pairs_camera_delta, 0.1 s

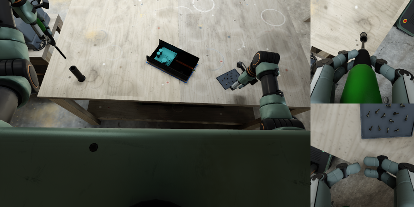R 444 -90 826, 1 36 93, 88 -44 16, 5, tips 0 -12 130, 12 10 131, -12 10 130. L -459 -288 640, -1 36 93, 40 86 -33, 20, tips 0 21 145, 12 -15 146, -12 -17 146. Base. Camera 831, 0 -37 -93

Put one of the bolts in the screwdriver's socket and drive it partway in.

R: position x=+1 y=-3 z=+4 rotation rx=-0.2 ry=-0.1 rz=+0.1 grip=-1 thumb thumb_x=+0 thumb_y=+0 thumb_z=+0 index index_x=+0 index_y=+0 index_z=+0 middle middle_x=+0 middle_y=+0 middle_z=+0 | L: position x=+2 y=-4 z=+3 rotation rx=-0.2 ry=-0.1 rz=+0.1 grip=-15 thumb thumb_x=+0 thumb_y=-31 thumb_z=-17 index index_x=+0 index_y=+26 index_z=-13 middle middle_x=+0 middle_y=+25 middle_z=-12 | base forward=+36 left=-15 turn_left=+0.1
